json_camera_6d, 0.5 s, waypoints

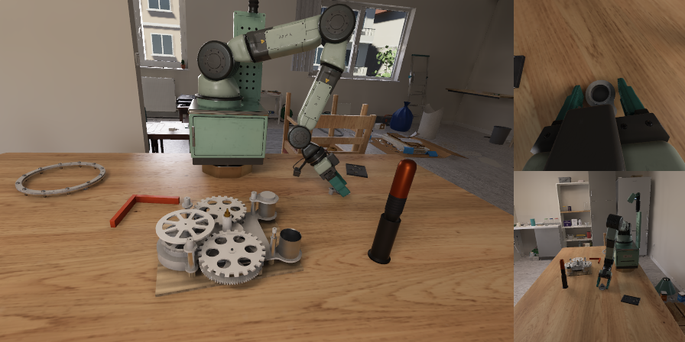R 283 54 857, 67 73 12, -18 32 -93, 66. Camera 1158, 6 -92 -40
{"arm": {"position": [0.283, 0.054, 0.857], "rotation": [0.723, -0.600, -0.342, -0.178, 0.316, -0.932], "gripper": 0.066}}

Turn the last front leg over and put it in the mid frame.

{"arm": {"position": [0.282, 0.054, 0.857], "rotation": [0.723, -0.600, -0.341, -0.177, 0.316, -0.932], "gripper": 0.063}}
